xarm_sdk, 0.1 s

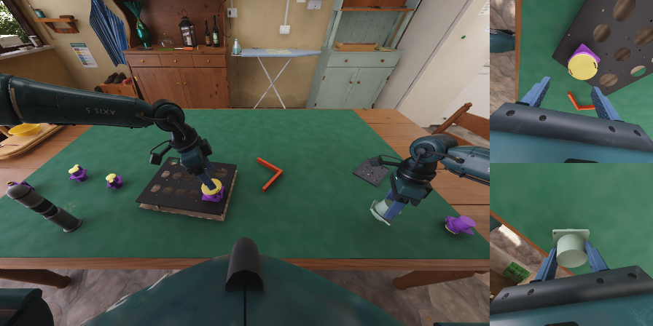R 374 -439 80, -18 1 -98, 84 -53 -16, 50. L 442 106 154, -2 -32 -95, 97 24 -10, 79. Base. Head 0 44. Camera 112 0 527, 72 0 -70, 0 -100 0
right.set_servo_cartesian([374.2, -438.6, 80.0, -170.8, 4.9, 58.6])
right.set_gripper_position(387)
left.set_servo_cartesian([441.9, 105.9, 153.6, -174.1, 17.6, 105.9])
left.set_gripper_position(609)
base.move(0.0, 0.0, 0.0)
head.move(0.0, 44.1)

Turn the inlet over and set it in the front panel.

right.set_servo_cartesian([376.3, -387.1, 93.7, -166.6, -6.1, 62.6])
right.set_gripper_position(311)
left.set_servo_cartesian([435.5, 102.5, 161.9, -166.4, 23.8, 119.2])
